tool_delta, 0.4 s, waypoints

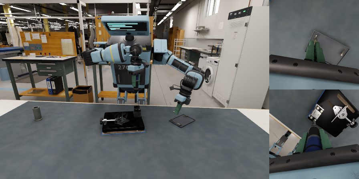R 11 275 882, 0 100 0, -56 0 -83, 31. L 267 439 819, -27 96 0, 65 18 74, 4. Base. Camera 1271, 0 33 94, 100 -1 0

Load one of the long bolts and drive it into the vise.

R525448467500500500469 L577481502529540470496 B500500500
